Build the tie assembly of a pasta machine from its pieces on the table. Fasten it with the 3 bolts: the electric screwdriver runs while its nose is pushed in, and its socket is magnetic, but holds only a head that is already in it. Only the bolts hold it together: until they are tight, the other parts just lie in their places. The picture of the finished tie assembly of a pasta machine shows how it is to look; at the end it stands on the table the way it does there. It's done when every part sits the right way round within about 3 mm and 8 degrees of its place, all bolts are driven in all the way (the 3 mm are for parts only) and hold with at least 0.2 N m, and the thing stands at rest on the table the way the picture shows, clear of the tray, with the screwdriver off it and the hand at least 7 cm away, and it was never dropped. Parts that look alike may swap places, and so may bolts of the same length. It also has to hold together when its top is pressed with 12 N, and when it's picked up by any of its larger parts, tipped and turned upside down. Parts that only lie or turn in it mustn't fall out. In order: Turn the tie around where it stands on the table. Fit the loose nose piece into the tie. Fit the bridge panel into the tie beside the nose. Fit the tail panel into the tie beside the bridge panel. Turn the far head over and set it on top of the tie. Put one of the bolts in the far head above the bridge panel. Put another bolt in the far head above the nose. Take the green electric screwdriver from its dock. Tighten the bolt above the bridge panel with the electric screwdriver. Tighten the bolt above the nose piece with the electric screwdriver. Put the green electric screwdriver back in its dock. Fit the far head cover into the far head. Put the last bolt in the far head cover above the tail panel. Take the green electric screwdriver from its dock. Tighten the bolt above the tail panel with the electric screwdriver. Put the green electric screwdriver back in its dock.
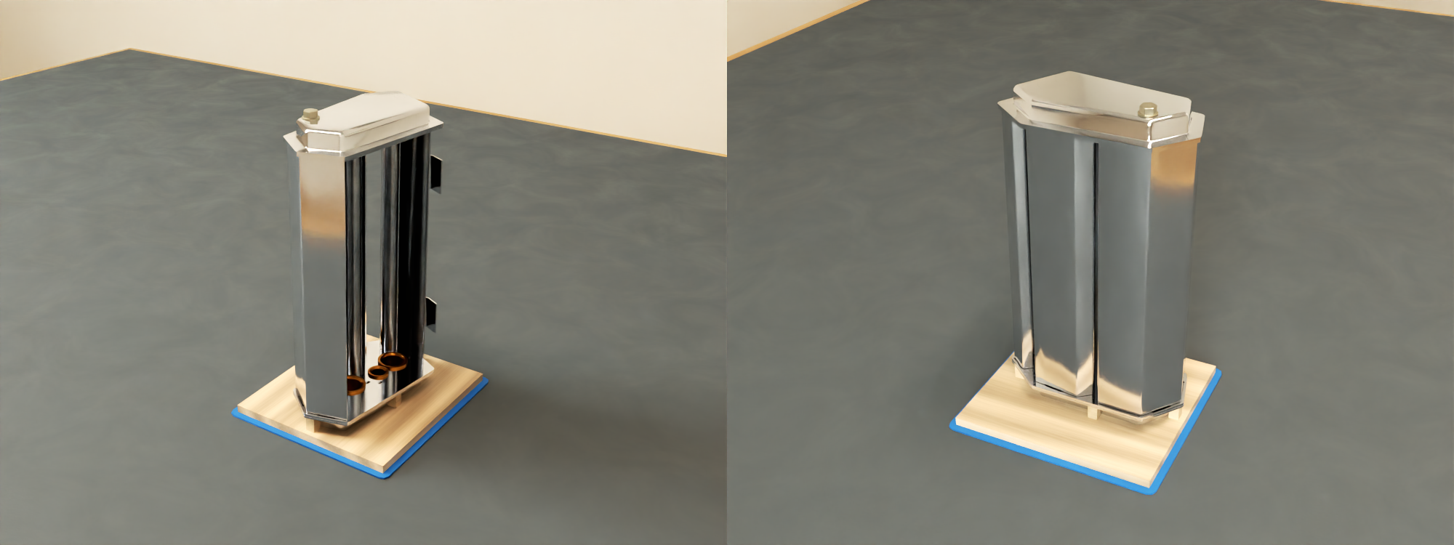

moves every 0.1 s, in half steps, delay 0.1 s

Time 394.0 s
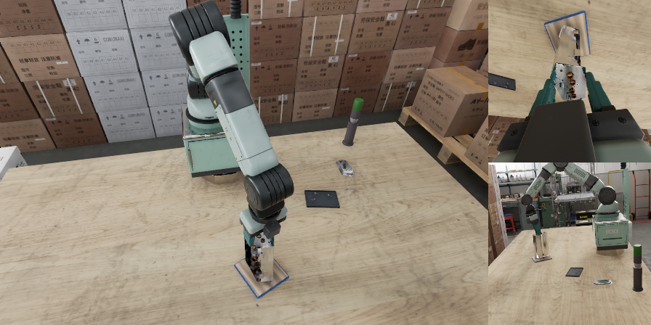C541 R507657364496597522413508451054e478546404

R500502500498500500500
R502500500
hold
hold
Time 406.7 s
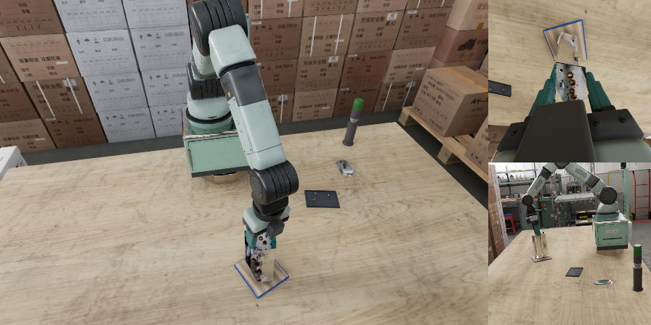C541 R508657362493599515414502449054e485544408

R502504500500508500500
hold
R500502500500500500500
hold
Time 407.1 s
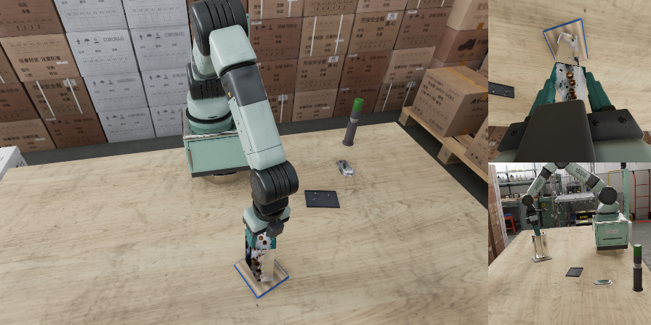C541 R508657363494599515412502452054e485544408

hold
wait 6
R502502500498500502500
hold
R500502500498498500500
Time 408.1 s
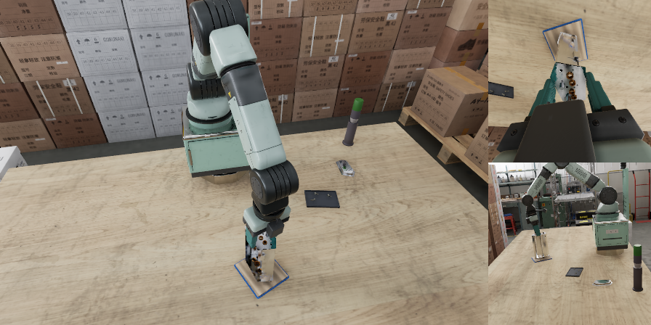C541 R508657363493599514413501452054e486544408

R500502500
hold
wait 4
Re511500502
hold
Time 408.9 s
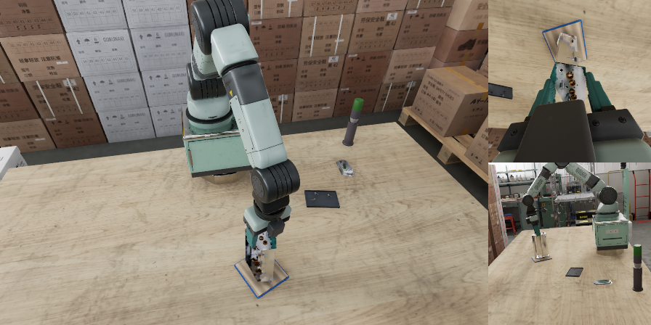C541 R508657363493599514413500451054e486544408

hold
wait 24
R500502500500500500490
R500502500498500502500
R500502500498500502514
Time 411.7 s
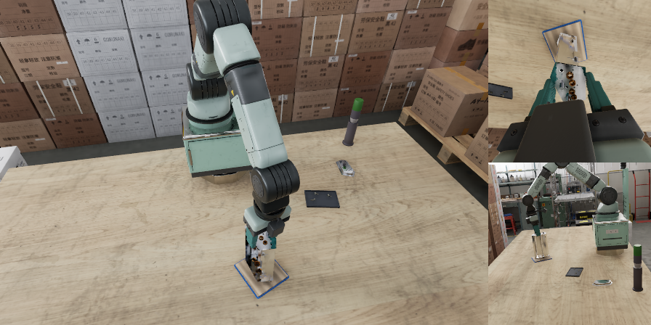C541 R508657362492599513413500451054e488543409

R500502502500500502512
hold
R502500500
R502496498
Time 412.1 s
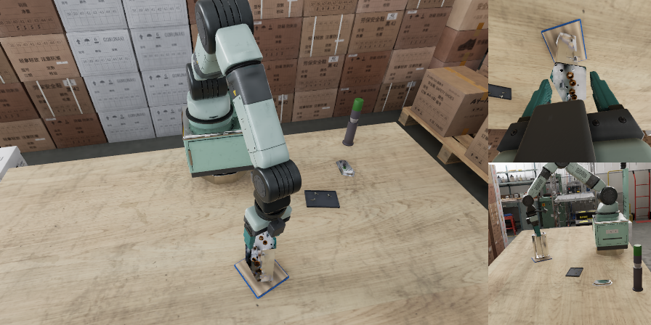C541 R508657363491599514413499451066e488544409

R500486500
R500476500498500498500
R498468500491500495500
R498464500487500494500
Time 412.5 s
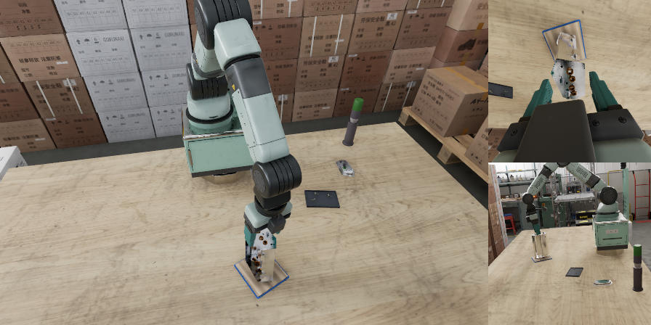C541 R508653363493599511413499451066e487540412

R500464500487500492500
R500474500491500493500
hold
R500496500498500500500
